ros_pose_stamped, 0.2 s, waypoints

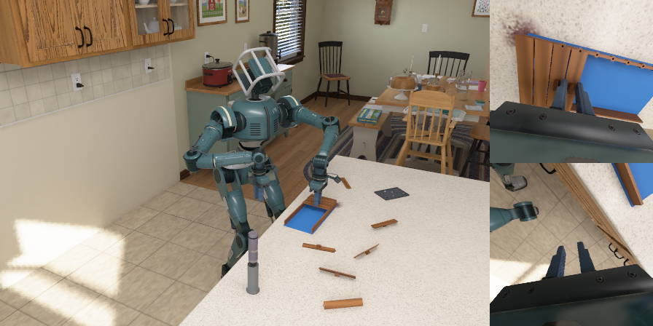R 418 -230 85, 0 0 -100, 100 0 0, 24. L 543 24 45, -1 0 -100, 45 -89 0, 17. Base. Camera 1853 -1180 985, -79 48 -39, 52 85 0
right_pose: {position: {x: 0.4178, y: -0.2297, z: 0.0849}, orientation: {x: 0.706, y: 0.708, z: 0.002, w: 0.001}}
right_gripper: {position: 0.0240}
left_pose: {position: {x: 0.5427, y: 0.0238, z: 0.0446}, orientation: {x: 0.973, y: 0.230, z: -0.004, w: 0.001}}
left_gripper: {position: 0.0168}
base: {forward: 0.0000, left: 0.0000, turn_left: 0.000}

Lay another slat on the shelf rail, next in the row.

right_pose: {position: {x: 0.4175, y: -0.2300, z: 0.0847}, orientation: {x: 0.709, y: 0.705, z: -0.001, w: 0.002}}
left_pose: {position: {x: 0.5438, y: 0.0242, z: 0.0602}, orientation: {x: 0.973, y: 0.230, z: -0.001, w: -0.001}}
base: {forward: 0.0000, left: -0.0001, turn_left: 0.000}
